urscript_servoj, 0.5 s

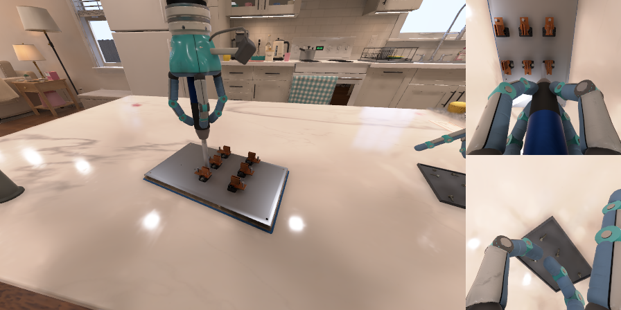R joints 40 59 -28 68 66 -92 -155, 501 -519 49, 0 0 -100, -95 32 0, 6, tips 0 -10 111, 92 0 112, 0 9 111, -96 0 108. L joints 83 38 -72 98 -92 89 -80, 445 91 155, -1 -1 -100, -91 -41 1, 24, tips 0 19 122, 18 0 122, 0 -18 121, -19 0 122. Torso joints 411. Base. Camera 165 7 262, 83 7 -56, 8 -100 0
servoj([0.6993, 1.0312, -0.4827, 1.1909, 1.1541, -1.6073, -2.7132]) # right
rq_move(243) # right
set_thumb([0.000, -0.010, 0.111]) # right
set_index([0.092, 0.000, 0.112]) # right
set_middle([0.000, 0.009, 0.111]) # right
set_ring([-0.096, 0.000, 0.108]) # right
servoj([1.4493, 0.6597, -1.2511, 1.7067, -1.6014, 1.5503, -1.3928]) # left
rq_move(207) # left
set_thumb([0.000, 0.019, 0.122]) # left
set_index([0.018, 0.000, 0.122]) # left
set_middle([0.000, -0.018, 0.121]) # left
set_ring([-0.019, 0.000, 0.122]) # left
set_torso([0.411])
set_base([0.000, 0.000, 0.0000])

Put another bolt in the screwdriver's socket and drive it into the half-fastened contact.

servoj([0.7005, 1.0304, -0.4831, 1.1890, 1.1537, -1.6072, -2.7137]) # right
set_index([0.096, 0.000, 0.109]) # right
set_middle([0.000, 0.010, 0.110]) # right
set_ring([-0.096, 0.000, 0.109]) # right
servoj([1.4429, 0.6558, -1.2566, 1.7038, -1.6077, 1.5450, -1.3937]) # left
rq_move(237) # left
set_thumb([0.000, -0.007, 0.106]) # left
set_index([-0.022, -0.003, 0.087]) # left
set_middle([0.001, 0.021, 0.086]) # left
set_ring([0.021, -0.003, 0.087]) # left
set_base([0.000, 0.000, 0.0001])
